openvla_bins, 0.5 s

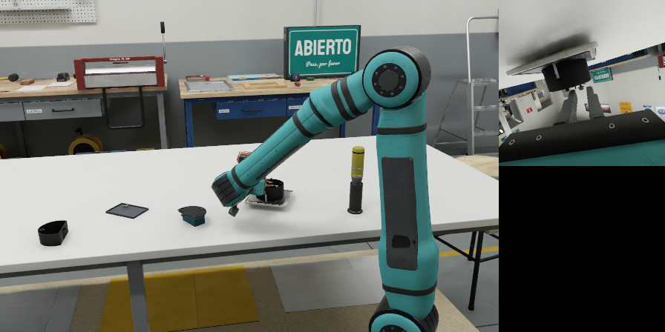R 29 52 1502, 37 -6 93, -92 -15 36, 19. Camera 607, -2 -95 -32

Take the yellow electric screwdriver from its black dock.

123 123 115 128 128 128 46
